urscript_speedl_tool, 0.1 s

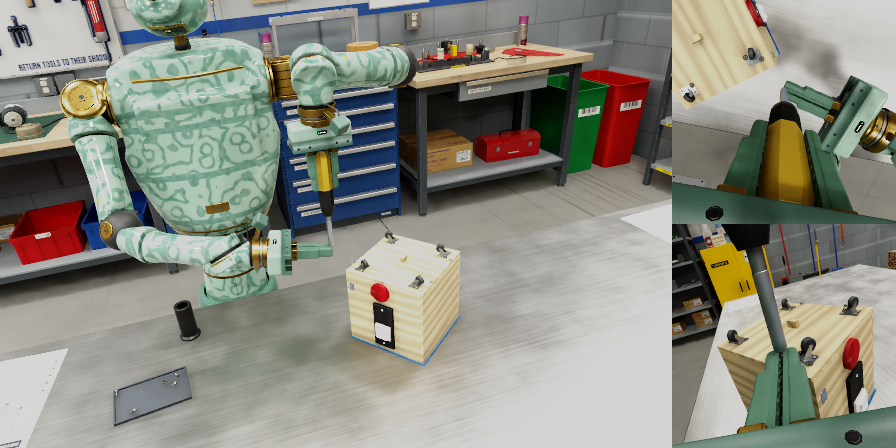R -66 509 867, 99 10 9, 9 0 -100, 2. L -55 357 866, -1 100 2, -97 0 -26, 28. Base. Camera 730, -4 46 89, 100 9 0

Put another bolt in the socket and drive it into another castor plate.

speedl(in_tool([0.000, 0.000, 0.000, 0.00, 0.00, 0.00]), a=5) # right
rq_move(255) # right
speedl(in_tool([0.000, 0.000, 0.000, 0.00, 0.00, 0.00]), a=5) # left
rq_move(255) # left
set_base([0.000, 0.000, 0.00])
